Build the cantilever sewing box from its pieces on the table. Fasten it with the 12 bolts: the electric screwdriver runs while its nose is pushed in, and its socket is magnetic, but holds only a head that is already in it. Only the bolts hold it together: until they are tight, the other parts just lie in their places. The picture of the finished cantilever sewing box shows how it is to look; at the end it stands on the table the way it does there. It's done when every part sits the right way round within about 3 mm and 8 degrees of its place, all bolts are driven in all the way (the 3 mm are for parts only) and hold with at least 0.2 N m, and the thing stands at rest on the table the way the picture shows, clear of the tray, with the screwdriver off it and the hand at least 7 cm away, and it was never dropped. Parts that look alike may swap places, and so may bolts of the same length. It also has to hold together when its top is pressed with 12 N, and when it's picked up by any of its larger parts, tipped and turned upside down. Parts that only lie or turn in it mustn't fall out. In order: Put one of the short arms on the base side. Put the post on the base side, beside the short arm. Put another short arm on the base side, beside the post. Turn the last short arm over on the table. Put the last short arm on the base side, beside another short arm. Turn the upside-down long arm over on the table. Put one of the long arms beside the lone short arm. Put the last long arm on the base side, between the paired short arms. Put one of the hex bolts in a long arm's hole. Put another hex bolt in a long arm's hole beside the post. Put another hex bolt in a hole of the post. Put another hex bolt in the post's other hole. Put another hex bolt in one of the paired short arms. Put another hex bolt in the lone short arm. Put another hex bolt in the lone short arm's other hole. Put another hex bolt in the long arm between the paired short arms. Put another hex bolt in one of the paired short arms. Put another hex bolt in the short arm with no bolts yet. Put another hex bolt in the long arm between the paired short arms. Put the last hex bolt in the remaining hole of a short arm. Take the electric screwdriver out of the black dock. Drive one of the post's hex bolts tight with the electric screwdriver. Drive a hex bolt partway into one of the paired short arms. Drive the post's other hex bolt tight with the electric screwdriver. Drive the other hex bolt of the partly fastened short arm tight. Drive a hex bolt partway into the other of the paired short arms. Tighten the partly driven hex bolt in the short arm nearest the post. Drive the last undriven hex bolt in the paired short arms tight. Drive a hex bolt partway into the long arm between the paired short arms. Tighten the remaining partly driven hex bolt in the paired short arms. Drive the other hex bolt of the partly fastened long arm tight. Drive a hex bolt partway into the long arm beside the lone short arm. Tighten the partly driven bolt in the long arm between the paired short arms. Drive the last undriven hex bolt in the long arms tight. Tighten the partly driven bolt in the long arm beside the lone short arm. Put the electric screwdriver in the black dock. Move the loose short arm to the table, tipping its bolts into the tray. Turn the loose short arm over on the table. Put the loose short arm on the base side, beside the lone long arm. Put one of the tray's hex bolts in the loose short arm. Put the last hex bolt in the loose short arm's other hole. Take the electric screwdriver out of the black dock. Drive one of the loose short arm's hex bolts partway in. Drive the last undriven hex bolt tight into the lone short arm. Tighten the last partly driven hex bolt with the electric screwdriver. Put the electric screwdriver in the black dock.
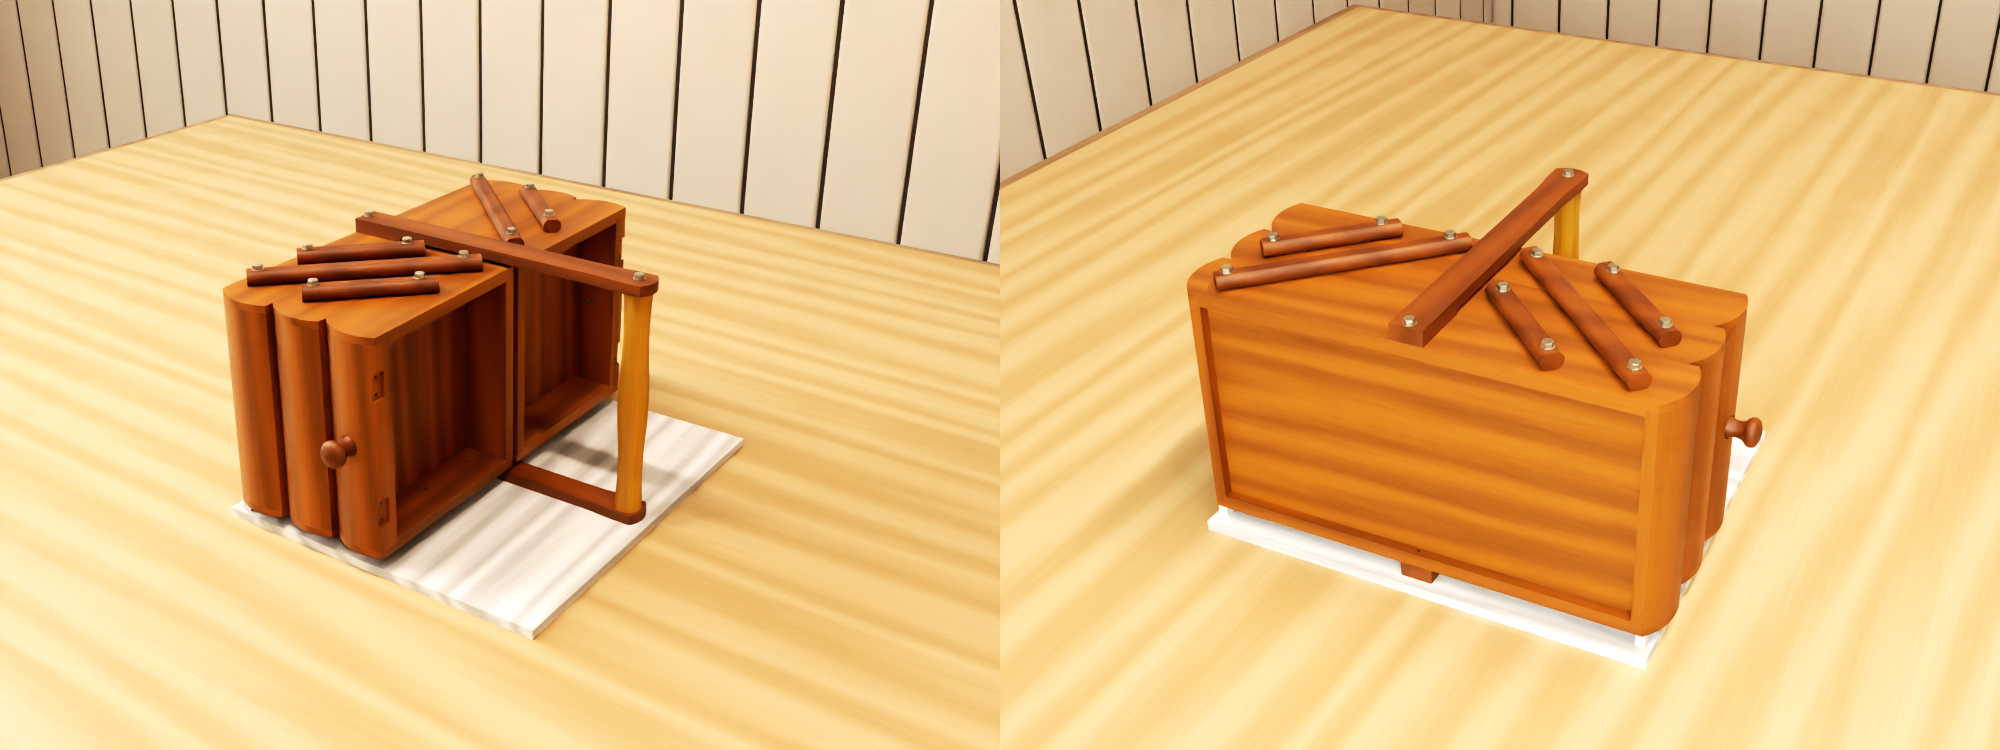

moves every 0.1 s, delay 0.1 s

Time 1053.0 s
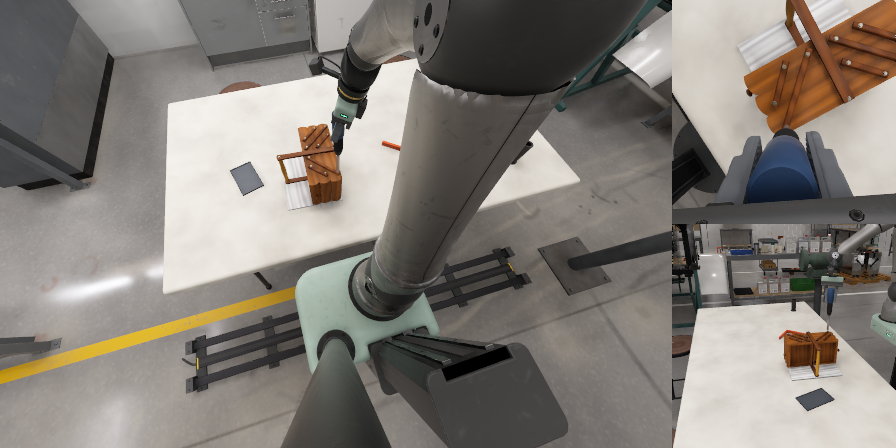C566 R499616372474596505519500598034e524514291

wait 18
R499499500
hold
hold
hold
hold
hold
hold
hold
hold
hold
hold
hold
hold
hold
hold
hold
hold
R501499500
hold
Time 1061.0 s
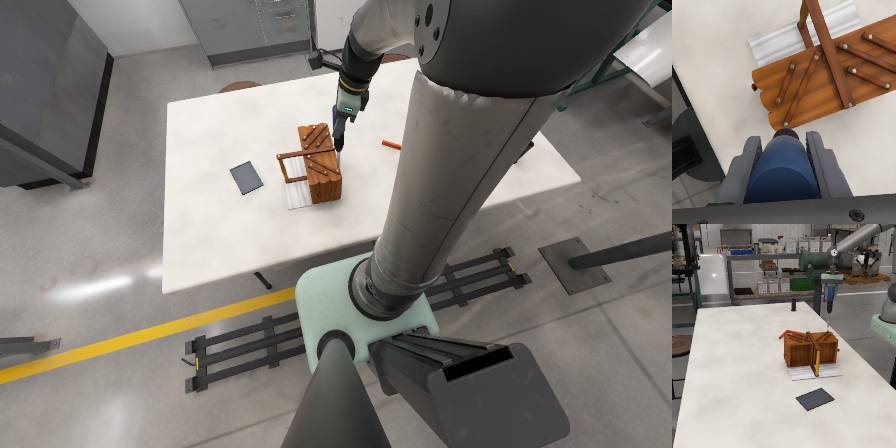C566 R500611372474597500500500600034e524514292

R503499501500487500500
R502499500500488500500
R502499500500490500500
R502500500500492500500
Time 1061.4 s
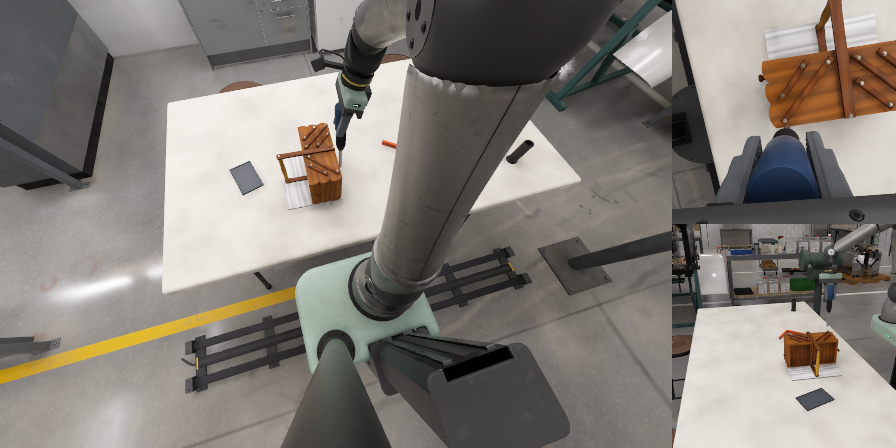C566 R502611372474596495480500598034e523515294

R502501500500494500500
R501500500500495500500
R500500500500496500500
R500500500500497500500
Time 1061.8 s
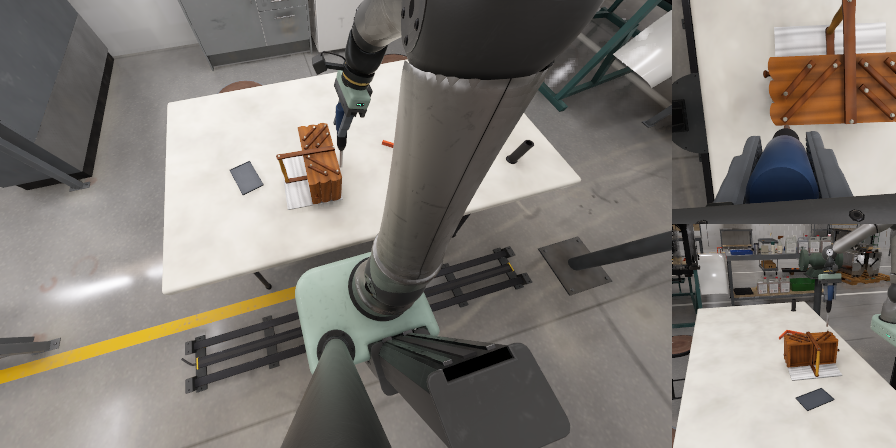C566 R502612372475596492472500596034e523515296

R500500500500497500500
R500500500500497500500
hold
R500500500
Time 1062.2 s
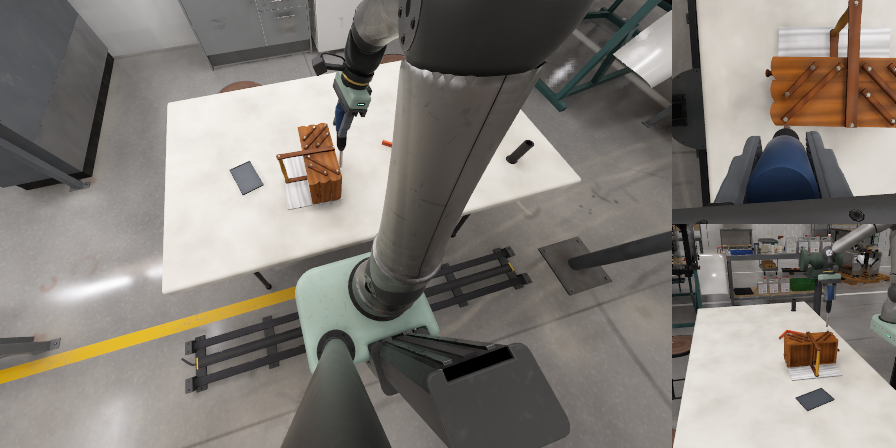C566 R502612372475596491468500595034e523516296

hold
hold
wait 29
R500500499
R499501499
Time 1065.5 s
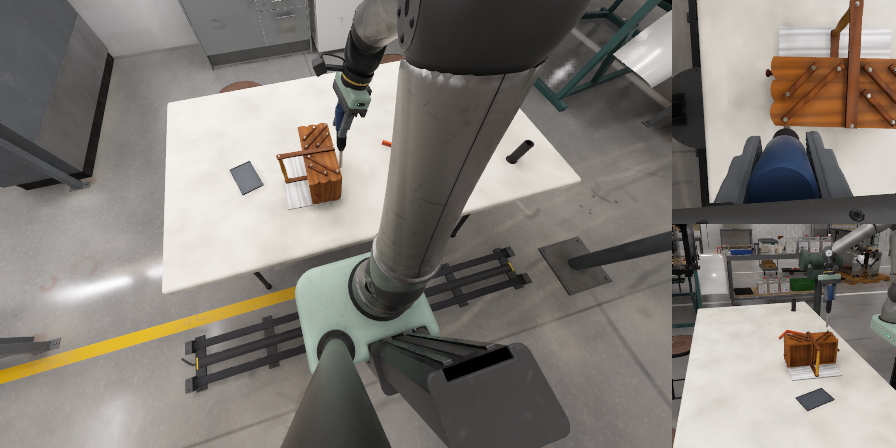C566 R502613372475596491468500595034e523516296

R497502498
R496503498
R496502498
R497502498
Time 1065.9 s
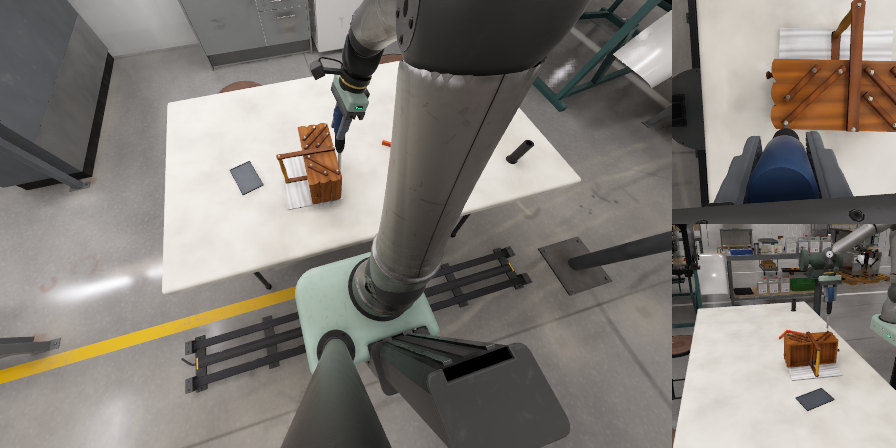C566 R500614371475596491468500595034e522516297

R497501498
R498501498
R499500499
hold
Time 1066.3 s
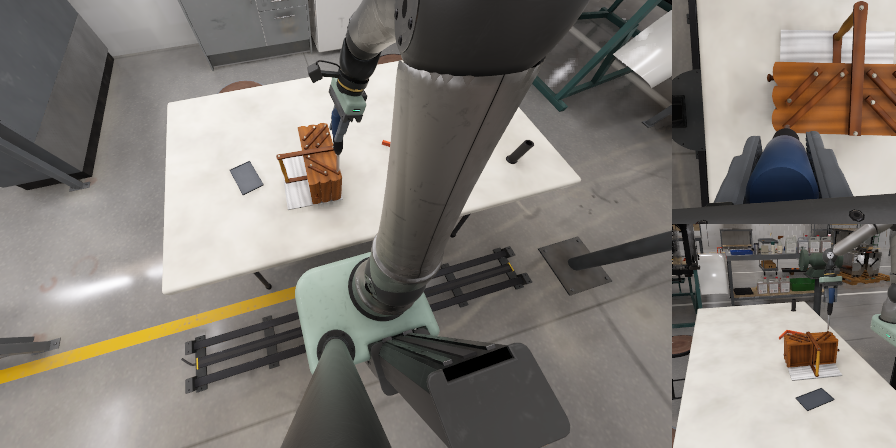C566 R499615371475596491468500595034e522516296

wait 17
R499499501
hold
hold
hold
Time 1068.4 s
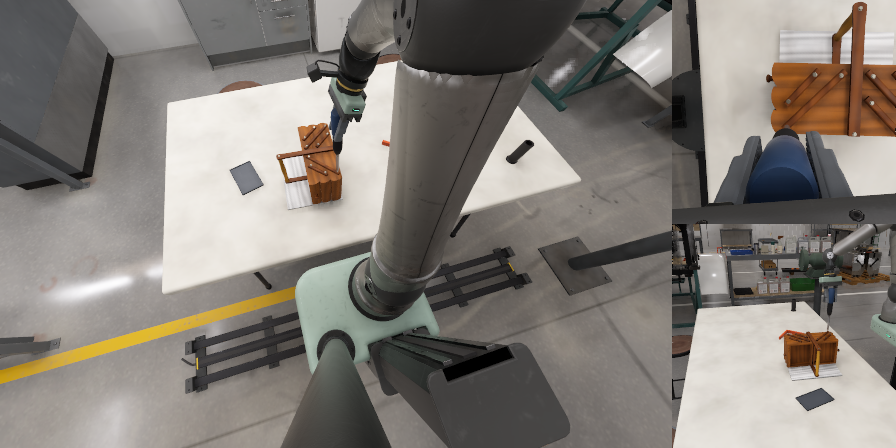C566 R499615371475596491468500595034e522516297

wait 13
R500500500
R500502500e501506499
R500503500
hold
hold
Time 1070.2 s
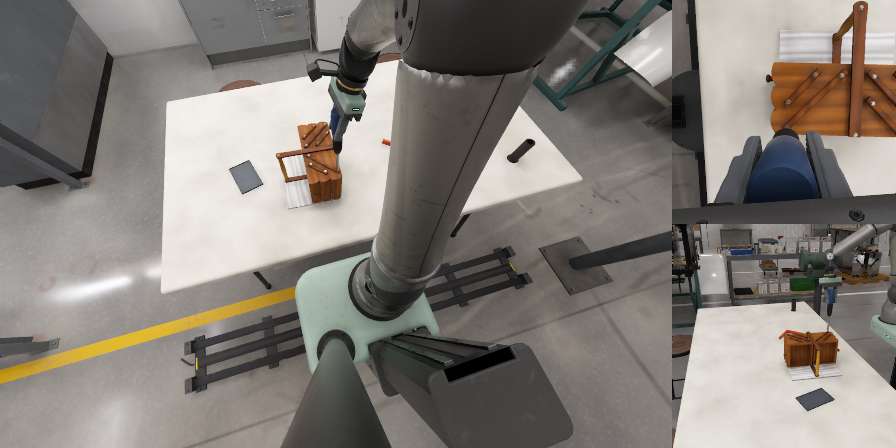C566 R499614371475596491468500595034e522516296

hold
hold
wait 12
R500499499
R500500497
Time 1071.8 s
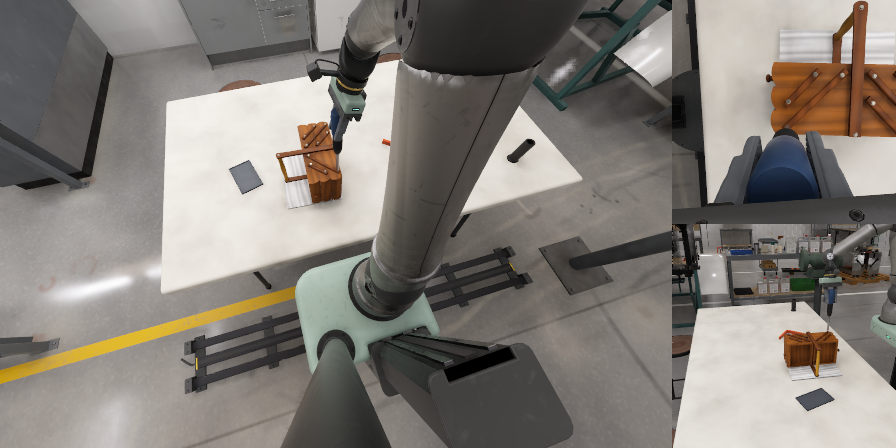C566 R499614371475596491468500595034e522516296

R500500496
hold
R501500499
R502499503
